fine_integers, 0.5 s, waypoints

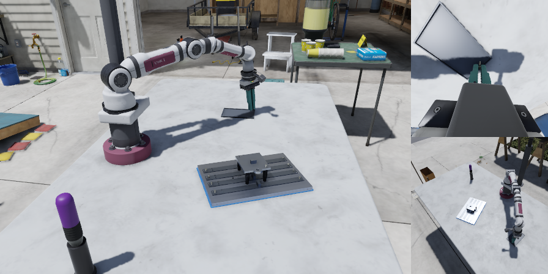R 421 427 794, 12 5 -99, 74 66 12, 6. Camera 501 -946 1355, -19 87 -46, 98 20 -3
42099,42720,79381,12567,27836,1483,587

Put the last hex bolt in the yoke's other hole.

47642,25146,83921,13440,22739,-1504,0
